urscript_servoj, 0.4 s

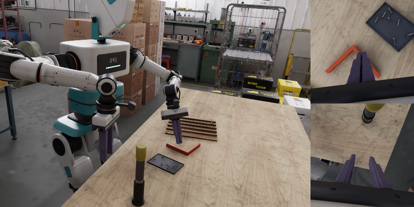R joints 119 64 -122 110 -80 81 22, 420 -331 177, 0 0 -100, 34 -94 0, 38. L joints 55 42 -71 115 47 -76 28, 484 123 62, 39 -17 -91, -62 -78 -12, 2. Torso joints 352. Base. Camera 982 -924 678, -50 80 -35, 83 55 7
servoj([2.0856, 1.1196, -2.1364, 1.9226, -1.3980, 1.4110, 0.3777]) # right
rq_move(180) # right
servoj([0.9528, 0.7406, -1.2456, 2.0026, 0.8200, -1.3287, 0.4957]) # left
rq_move(251) # left
set_torso([0.352])
set_base([0.000, 0.000, 0.0000])

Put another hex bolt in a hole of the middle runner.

servoj([1.0810, 0.8029, -1.2375, 1.8179, 1.0890, -1.4917, 0.1266]) # left
rq_move(255) # left
set_base([0.000, 0.000, 0.0001])
